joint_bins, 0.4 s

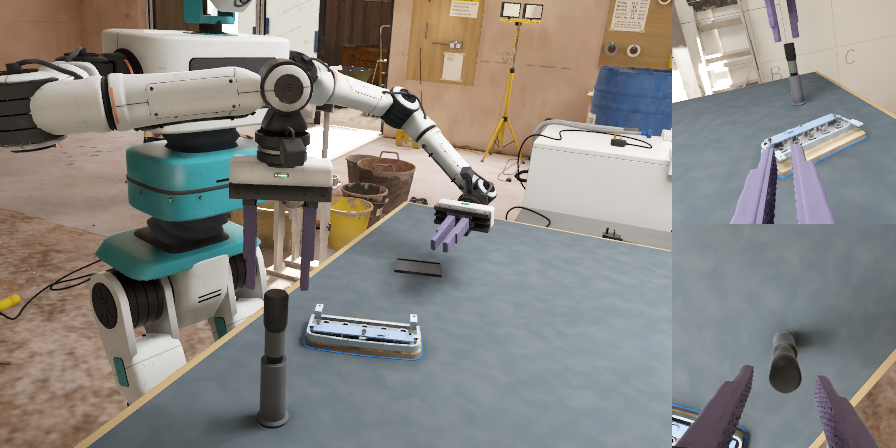R joints 91 42 -83 98 -88 98 -80, 478 -201 228, 0 0 -100, -70 -71 0, 60. L joints 50 72 -88 66 -3 79 -129, 423 328 132, 19 -96 -20, -98 -18 -5, 15. Torso joints 376. Base. Camera 1008 -716 566, -61 72 -33, 75 66 6

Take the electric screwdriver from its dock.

115 130 123 131 117 115 128 120 128 128 128 128 128 128 128 30 128 128 128 128
